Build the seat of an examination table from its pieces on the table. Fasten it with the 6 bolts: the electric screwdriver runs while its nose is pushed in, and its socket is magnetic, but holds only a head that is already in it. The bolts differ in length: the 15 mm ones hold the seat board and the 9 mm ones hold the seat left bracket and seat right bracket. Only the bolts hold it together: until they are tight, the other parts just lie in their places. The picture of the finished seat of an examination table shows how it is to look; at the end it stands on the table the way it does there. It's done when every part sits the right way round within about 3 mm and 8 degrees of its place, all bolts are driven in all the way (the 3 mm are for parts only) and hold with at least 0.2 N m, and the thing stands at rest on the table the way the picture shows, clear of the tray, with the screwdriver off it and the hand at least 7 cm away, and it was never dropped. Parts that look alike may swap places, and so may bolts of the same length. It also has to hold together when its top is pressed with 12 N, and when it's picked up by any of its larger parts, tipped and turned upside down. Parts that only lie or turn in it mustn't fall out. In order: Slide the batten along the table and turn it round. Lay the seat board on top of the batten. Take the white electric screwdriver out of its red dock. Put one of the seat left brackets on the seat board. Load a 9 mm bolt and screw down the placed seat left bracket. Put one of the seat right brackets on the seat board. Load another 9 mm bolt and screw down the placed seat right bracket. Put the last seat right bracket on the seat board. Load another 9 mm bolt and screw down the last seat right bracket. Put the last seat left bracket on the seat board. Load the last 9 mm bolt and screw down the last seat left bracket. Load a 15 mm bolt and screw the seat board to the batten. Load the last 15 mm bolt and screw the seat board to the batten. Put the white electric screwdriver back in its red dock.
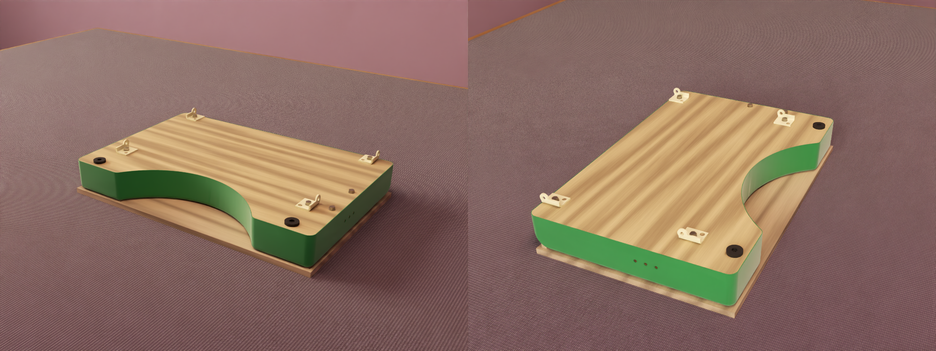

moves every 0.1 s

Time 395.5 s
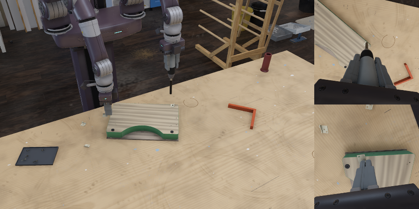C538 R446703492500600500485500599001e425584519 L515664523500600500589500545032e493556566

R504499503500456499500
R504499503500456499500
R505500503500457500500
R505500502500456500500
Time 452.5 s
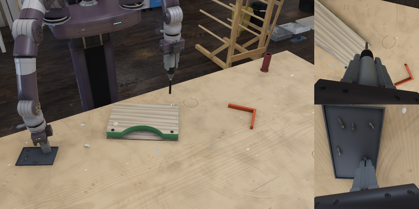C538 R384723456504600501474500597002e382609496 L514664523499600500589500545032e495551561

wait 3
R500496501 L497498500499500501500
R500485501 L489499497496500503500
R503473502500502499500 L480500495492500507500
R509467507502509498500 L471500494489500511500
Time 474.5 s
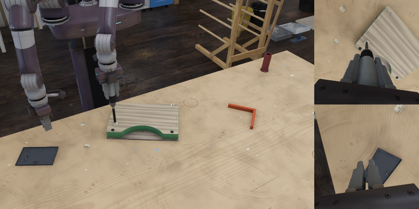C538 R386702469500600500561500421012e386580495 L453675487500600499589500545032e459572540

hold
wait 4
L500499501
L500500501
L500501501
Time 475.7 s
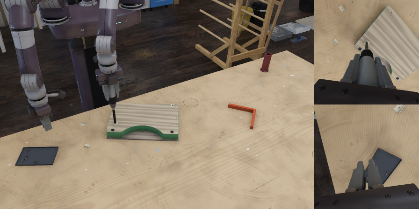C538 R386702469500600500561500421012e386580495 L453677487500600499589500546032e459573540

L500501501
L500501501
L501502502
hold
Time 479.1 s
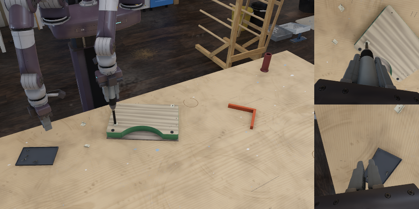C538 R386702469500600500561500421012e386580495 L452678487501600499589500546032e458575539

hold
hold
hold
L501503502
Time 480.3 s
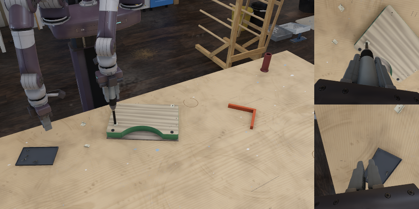C538 R386702469500600500561500421012e386580495 L453679487500600499589500546032e459575539

L500503502
hold
L500503502
hold
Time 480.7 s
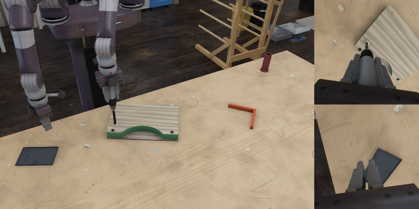C538 R386702469500600500561500421012e386580495 L452679487501600499589500546032e458575539

hold
hold
hold
hold
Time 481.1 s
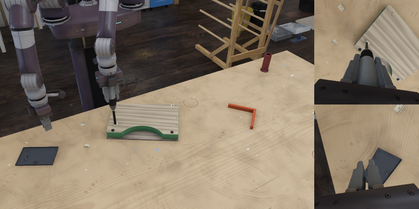C538 R386702469500600500561500421012e386580495 L452679487501600499589500546032e458575539

hold
hold
hold
hold
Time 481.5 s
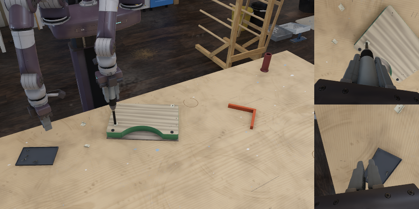C538 R386702469500600500561500421012e386580495 L452679487501600499589500546032e458575539

hold
L500501502
L500497502
L500496502
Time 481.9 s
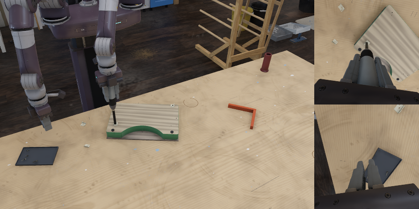C538 R386702469500600500561500421012e386580495 L452678487501600499589500546032e458574539

L501498502
hold
hold
hold
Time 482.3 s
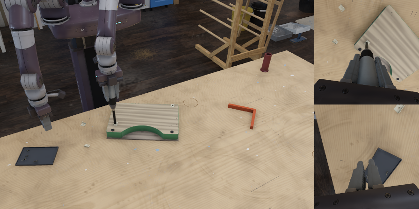C538 R386702469500600500561500421012e386580495 L453678487500600499589500546032e459574539

hold
hold
hold
hold
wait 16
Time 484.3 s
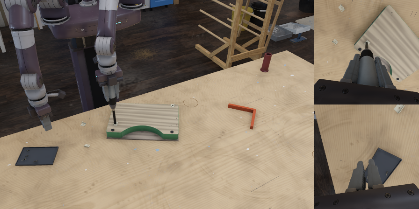C538 R386702469500600500561500421012e386580495 L453678487500600499589500546032e459574539

hold
hold
hold
hold
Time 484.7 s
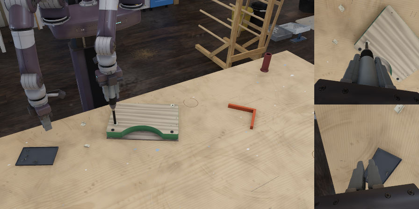C538 R386702469500600500561500421012e386580495 L453678487500600499589500546032e459574539

hold
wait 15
L500498501500499500500
L500498501500497500500
L501497501500496500500
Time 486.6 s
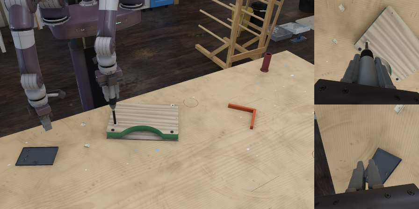C538 R386702469500600500561500421012e386580495 L452678487501600500588500547032e458574539

L501497501500495500500
L501496501
L501495502499500500500
L501495502499502500500
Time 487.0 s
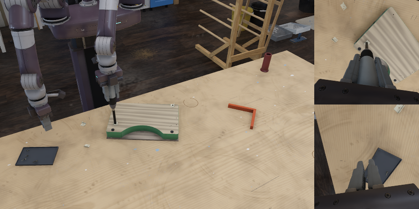C538 R386702468500600500561500421012e386579495 L453677487500600499586500551032e459573540

L500495501500504500500
L500495501500504499500
L500495501500503500500
L500496502500502500500
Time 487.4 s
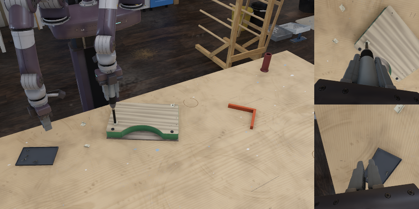C538 R386702469500600500561500421012e386579495 L453676487500600500589500546032e459573540

hold
hold
hold
hold
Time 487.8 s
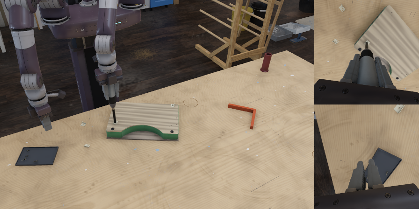C538 R386702469500600500561500421012e386579495 L452676487501600499589500546032e459573540

hold
hold
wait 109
R501499502500500500488
R504500505501498499500 L501498501
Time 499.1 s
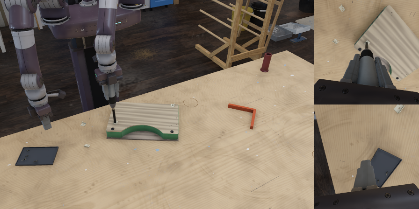C538 R387702469500600500561500421000e386580495 L452676487501600500589500546032e459573540

R507501510503495498500 L501499502
R513504519505490496500 L501500502
R519506526507486494500
R525506530509483491500 L501499502
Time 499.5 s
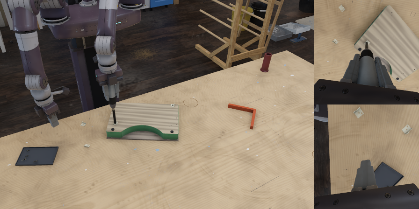C538 R393704477506599509574502432000e388581495 L453677487500600499589500546032e459573540

R529505532509481488500 L501500502
R532505534507481486500
R533504534506481485500 L500499502
R535503532504482484500
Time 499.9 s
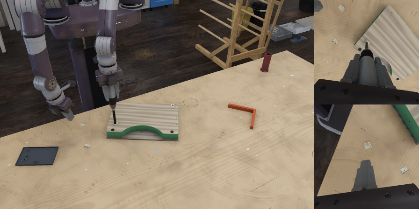C538 R407707491521595524589491456000e392585495 L453678487500600499589500546032e459574539

R535501529502483483500
R534499525500483482500e509509500 L501499502
R533498522499484481500
R532498518496485481500
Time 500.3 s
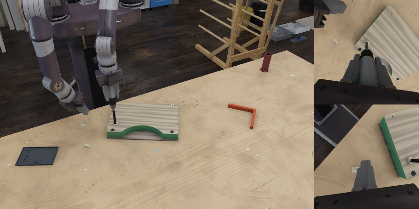C538 R421707501538588530592468478000e397588496 L453678487500600499589500546032e459573539

R531498516494486481500
R532497514492487481500
R531497512490488482500
R529497509487489483500
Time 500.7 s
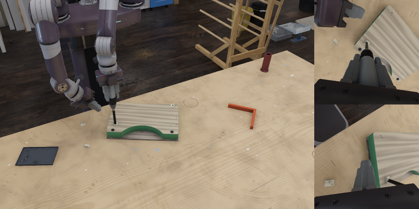C538 R435707506554579528583444502000e400592499 L453678487500600499589500546032e459573539

R528497507485490484500
R526498504483491485500
R523498501482492486500
R519500499482493489500
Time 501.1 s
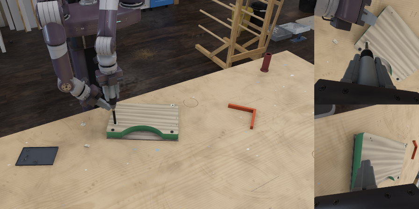C538 R445707507566573518568432528000e404595503 L453678487500600499589500546032e459573539

R514501498483494492500e506507505
R509500498488496495500
R506500498492498497500
R505502500
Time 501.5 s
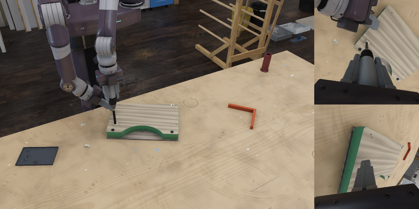C538 R449708506570571510561433543000e406598505 L453678487500600499589500546032e459573539

R507504502
R507505503
R506505502
R504502501
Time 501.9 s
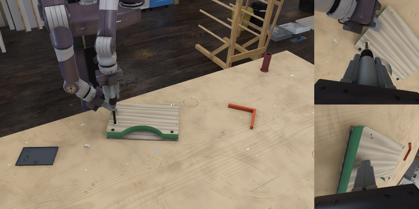C538 R452710506570571510561433542000e408600506 L453678487500600499589500546032e459573539

hold
hold
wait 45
R500500501
R500501501
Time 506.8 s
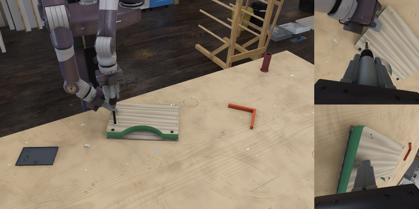C538 R452710506570571510561433542000e409600506 L453678487500600499589500546032e459573539

hold
R501501501
hold
R500500502
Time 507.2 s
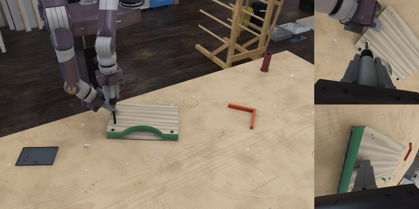C538 R452711506570571510561433542000e409601506 L453678487500600499589500546032e459573539

R500500502
hold
hold
R500500501
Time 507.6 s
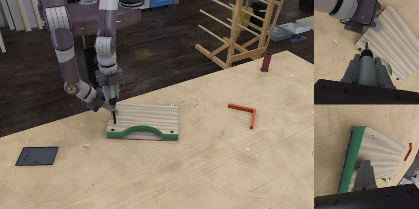C538 R452711506570571510561433542000e409601506 L453678487500600499589500546032e459573539

hold
R500500502
R500499502 L500498501500500500500
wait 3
L501498502
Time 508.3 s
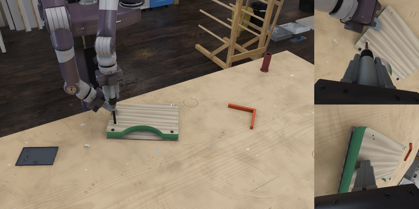C538 R452711506570571509561433542000e409602506 L453678487500600500589500546032e458573539

hold
hold
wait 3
L500497501
L500496501
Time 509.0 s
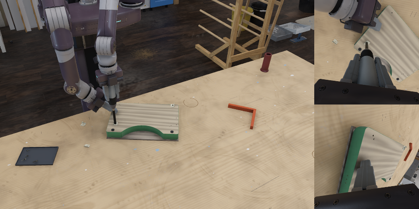C538 R452711506570571509561433542000e409602506 L453678487500600499589500546032e459573539

L500495501
L500494501
L500494502
L500494501
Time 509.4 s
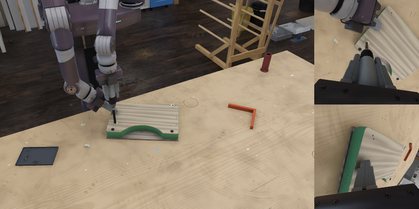C538 R452711506570571510561433542000e408602506 L453676487500600499589500546032e459573539

L501494501
L501495502
L501496502
L500497502
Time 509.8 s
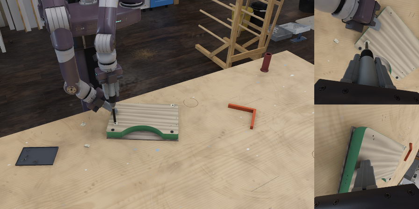C538 R452711506570571510561433542000e409602506 L453675487500600499589500546032e459572540

hold
hold
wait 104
L501496501
R500497501 L501486501
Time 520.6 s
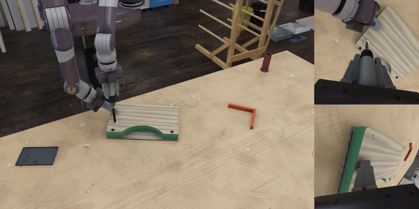C538 R452711506570571510561433542000e409602506 L453674487500600500589500546032e459571540

R499494501 L503476502
R497492501 L512473508
R494491501501501500524 L524476516
R489488502510505503500 L535485522
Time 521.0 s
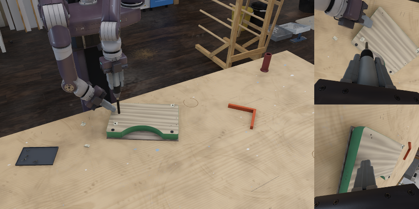C538 R449708506570571510562433540012e407599506 L460664491500600499589501546032e462562543

R486486503520508506500 L542493526
R488490503522510508500 L542498527
R493495503521511509500 L541499527
R495498502520511510500 L542500527
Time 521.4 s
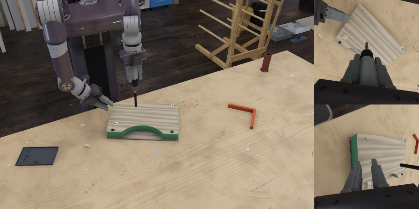C538 R445705507564573522574433507024e405594502 L478664502500600499589501546032e472555548

R494499501518510511500 L543500528
R492499499516511513500 L543500526
R491500498516512514500 L544500525
R490501496515513515500 L543498526501500500500
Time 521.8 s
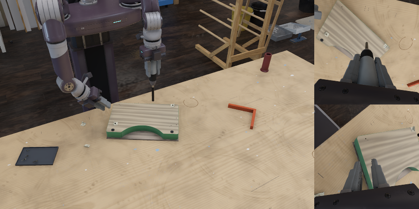C538 R441705506554578531584450478024e406592500 L497664512500600499589501546032e484551553

R489502496514514516500 L542497527
R489502494512515517500 L542498528
R490503492510515517500 L541499526
R489503490508515517500 L538499524
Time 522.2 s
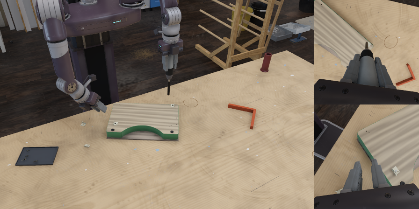C538 R437706502542584535585478453024e407590498 L515664523499600499589501546032e495550559

R488503488506515516500 L533499520
R487503486505516516500 L525498516
R487504484504517517500 L517498512
R487505482502519517500 L511498508
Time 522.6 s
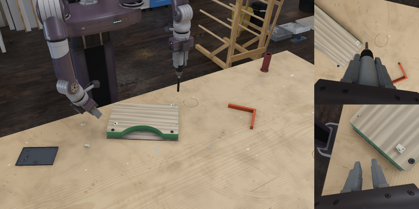C538 R431708496529590533573502432024e407590497 L525664529499600499589501546032e502550563

R488506481501521517500 L506498505
R489505480499521516500 L502497503
R489504479498520515500
R489503477497520514500
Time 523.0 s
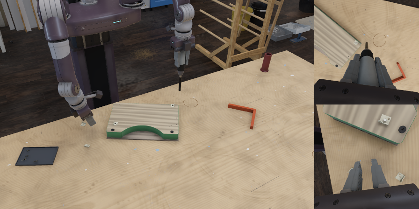C538 R426711486516595525547515413024e408591496 L526664529500600500589500546032e503549563

R489503476495520513500
R490503475494521511500
R492502474493522510500
R494501473492522509500
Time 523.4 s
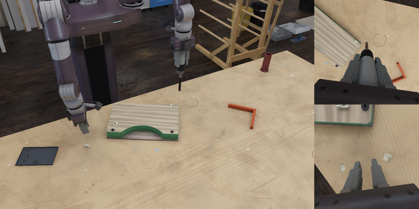C538 R422712475507599513515512402024e409592496 L526664529500600500589500546032e503549563

R496499473492521508500
R496498476492518506500
R497498479493514504500
R497499485495511503500
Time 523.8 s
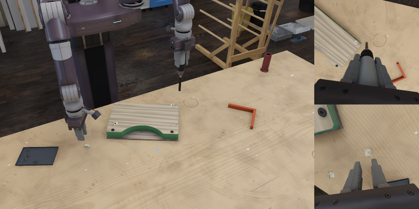C538 R421712464501600503489503401024e409593496 L526664529500600500589500546032e503549563

R498499491496507502500
R499499496498504501500
R500499500499501500500
hold
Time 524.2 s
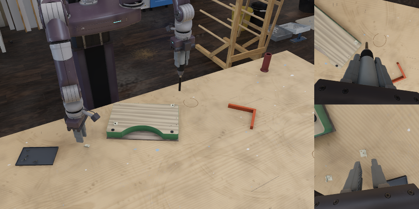C538 R421712462500600500484500401024e409594496 L526664529500600500589500546032e503549563

hold
hold
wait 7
R498508501
R497519501500501499500
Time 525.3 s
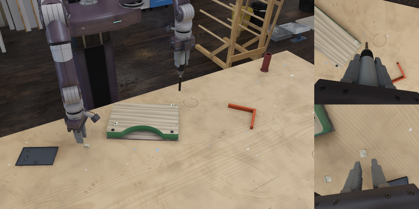C538 R420715463500600500484500401024e409595496 L526664529500600500589501546032e503549563

R497522501
R498520500
R499515499
R500509500
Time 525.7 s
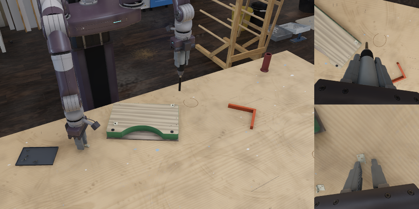C538 R420723462500600500484501401024e408604496 L526664529500600500589500546032e503549563

R500503501
R500500501
hold
R499499501500500500476
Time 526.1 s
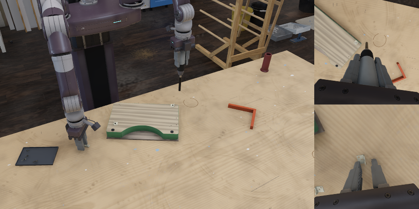C538 R420723462500600500484500401022e409605496 L526664529500600500589500546032e503549563

hold
hold
hold
hold
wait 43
